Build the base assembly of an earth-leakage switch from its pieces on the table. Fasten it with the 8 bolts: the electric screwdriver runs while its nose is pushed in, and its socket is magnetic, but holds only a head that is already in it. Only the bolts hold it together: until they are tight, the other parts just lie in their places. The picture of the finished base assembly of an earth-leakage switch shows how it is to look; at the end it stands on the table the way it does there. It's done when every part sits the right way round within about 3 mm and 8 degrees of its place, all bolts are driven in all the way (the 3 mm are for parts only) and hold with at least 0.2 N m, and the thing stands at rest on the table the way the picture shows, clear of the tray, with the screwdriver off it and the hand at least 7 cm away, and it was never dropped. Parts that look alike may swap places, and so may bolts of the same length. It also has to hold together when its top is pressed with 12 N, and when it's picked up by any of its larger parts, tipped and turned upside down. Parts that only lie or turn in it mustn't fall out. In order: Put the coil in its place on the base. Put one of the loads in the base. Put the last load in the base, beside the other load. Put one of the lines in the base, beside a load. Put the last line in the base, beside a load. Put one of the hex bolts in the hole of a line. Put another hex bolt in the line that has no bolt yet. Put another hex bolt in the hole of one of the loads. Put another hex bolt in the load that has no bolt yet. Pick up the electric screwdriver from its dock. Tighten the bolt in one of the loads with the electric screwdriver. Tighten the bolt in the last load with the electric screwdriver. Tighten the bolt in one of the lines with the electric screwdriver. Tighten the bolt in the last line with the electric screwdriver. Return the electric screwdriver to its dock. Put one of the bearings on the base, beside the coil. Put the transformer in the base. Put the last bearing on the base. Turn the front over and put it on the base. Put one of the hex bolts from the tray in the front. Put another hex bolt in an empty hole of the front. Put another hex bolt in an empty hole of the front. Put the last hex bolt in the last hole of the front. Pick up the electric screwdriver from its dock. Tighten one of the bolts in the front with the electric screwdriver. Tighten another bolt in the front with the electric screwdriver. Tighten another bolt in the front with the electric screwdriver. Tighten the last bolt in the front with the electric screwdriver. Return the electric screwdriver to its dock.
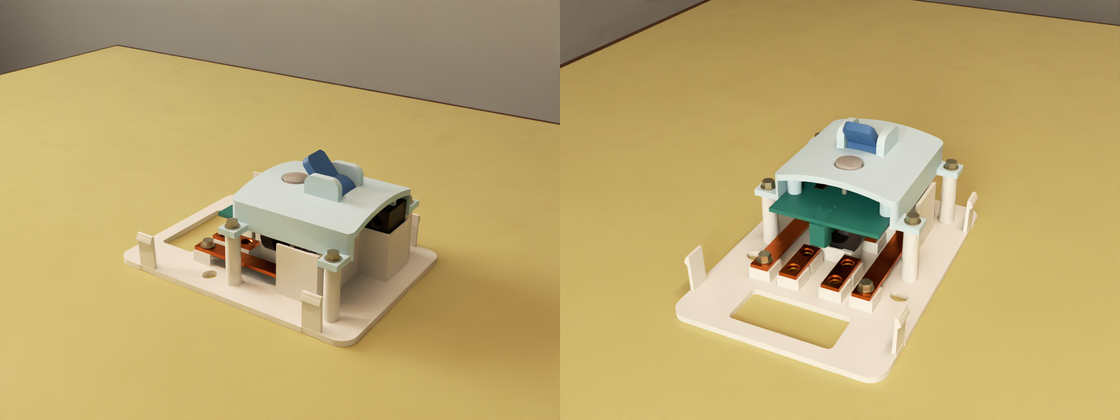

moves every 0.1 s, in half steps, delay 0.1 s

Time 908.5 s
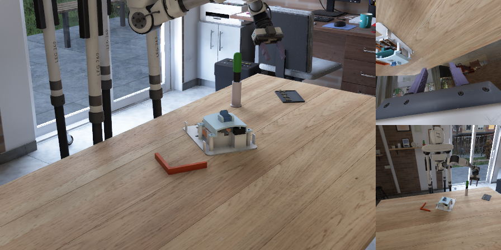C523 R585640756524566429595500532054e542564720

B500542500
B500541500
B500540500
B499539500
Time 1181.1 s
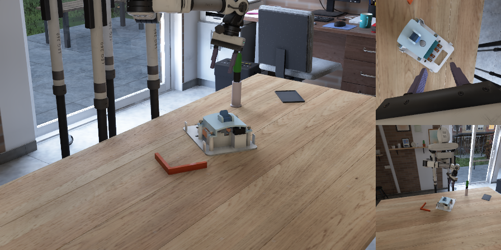C523 R530640724479597485406484531056e466576689

R534486605516468493500e566506506
R535488603516468493500
R534488602513468494500
R534488602511468493500
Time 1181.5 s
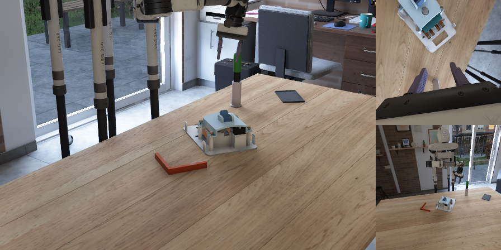C523 R538637746487599491401487505056e481577691

R535488603512466491500
R534486602512466491500e582500531
R531486599509468492500
R527488589508472491500
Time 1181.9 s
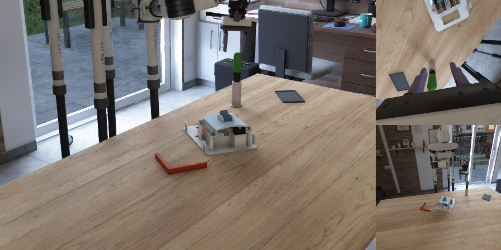C523 R544635766493600495402493483056e495578695

R523492576507476492500
R518506554506482494500
R512522535505488496500
R505526519
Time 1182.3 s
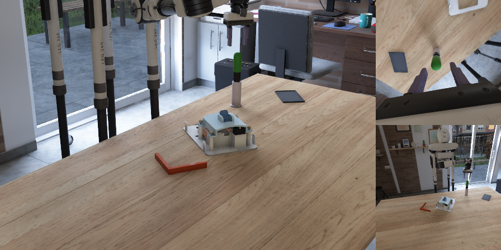C523 R549634782499600499406499465056e508578702

R502522508
R501514503
hold
hold
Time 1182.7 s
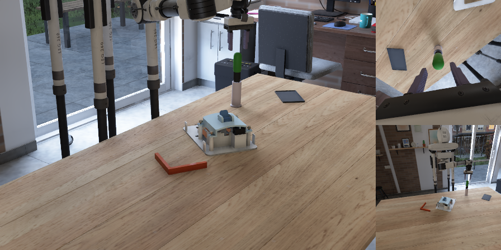C523 R550638785500600500407500463056e510581703

hold
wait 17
R500504500
R501512498
R501524498
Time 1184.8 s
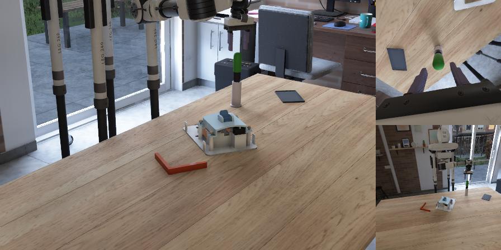C523 R550639784500600500407500463056e510582703

R500534500e503508499
R500538500
R500538500
R500538500
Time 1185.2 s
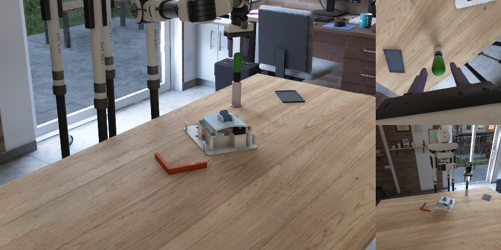C523 R550646784500600500407500463056e511584703

R500538500
R500538500
R500536500
R500532500
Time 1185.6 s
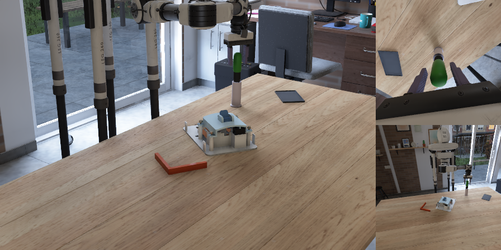C523 R550654784500600500407500463056e511588703

R500524500
R500516500
R500512500
R500508500
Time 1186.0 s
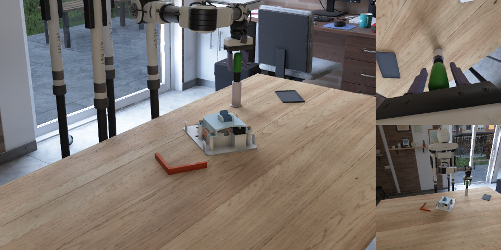C523 R550659784500600500407500463056e512591703

hold
hold
R500500500500498500460
R500500500500498500460
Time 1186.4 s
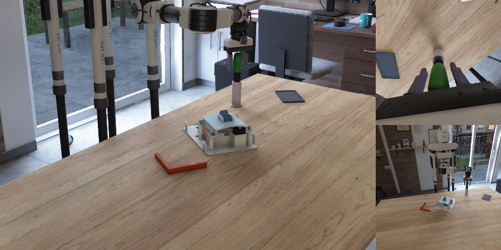C523 R550660784500600500407500462056e512592703

R500500500500500500460
hold
R500500500500500500460
R500500500500500500490
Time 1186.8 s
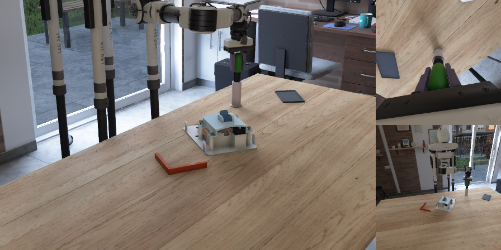C523 R550660784500600500407500462034e512592703

R500500500500500500490
R500500500500500500490
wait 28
R500492500e502488501
R500480500
R500460500
R498444499
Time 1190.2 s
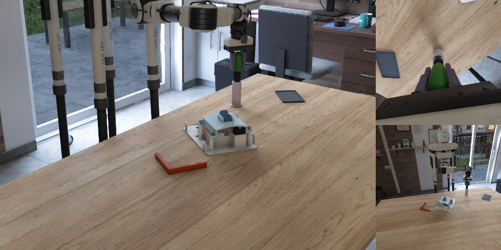C523 R550658784500600500407500462034e512590703

R500436500
R500434500
R499432502e495462504
R499434502
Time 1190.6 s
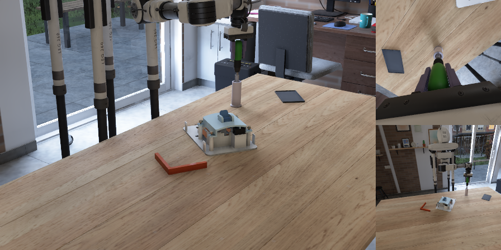C523 R550645784500600500407500462034e510585703

R500436500
R501442498
R501456491500504500500
R498474480500510500500
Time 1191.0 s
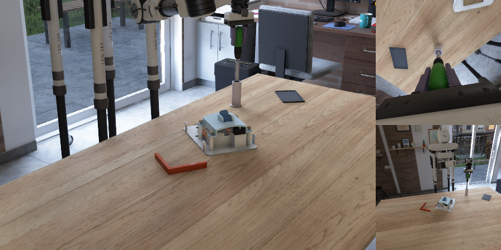C523 R550631784500600500407500462034e509577703

R495486460500518500500
R493494440500524500500
R490498421500534500500e427498463
R487498405500540500500
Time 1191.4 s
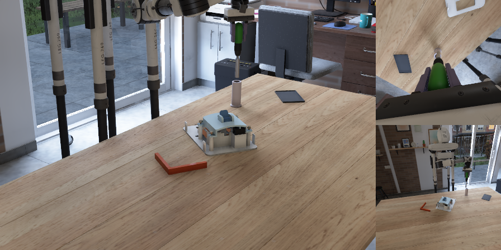C523 R549628776500600501403500474034e502577699

R485498397500542500500
R486500395498544499500
R486500395497546501500
R485498397499544502500e415498483
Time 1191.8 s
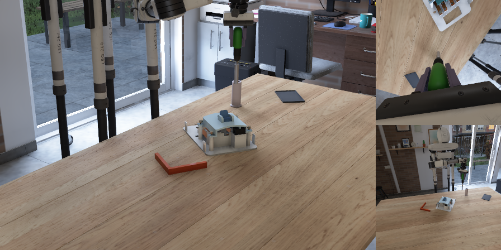C523 R546628755501600501400501505034e482578691

R485496397500544500500
R487496398500544500500
R490498397500544500500
R490498397500544500500e443498499
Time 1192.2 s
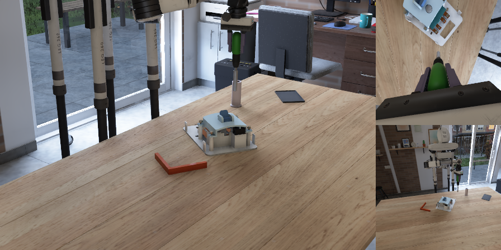C523 R543628732500600501407500538034e465579688

R487498402498542499500
R486498411497538501500
R490504430499530502500
R494510446500522500500
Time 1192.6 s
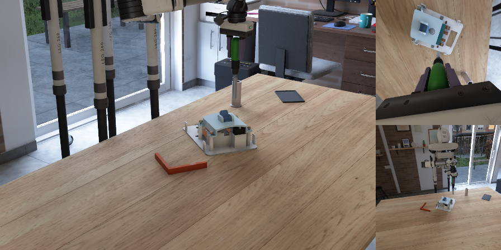C523 R540628709500600500426500567034e453580688

R496518463500516500500
R497524477500510500500
R500524493e496506500
R501520498
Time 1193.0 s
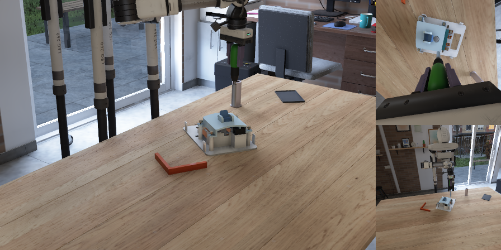C523 R540632702500600501433500574034e451582688

R500510500
hold
hold
hold
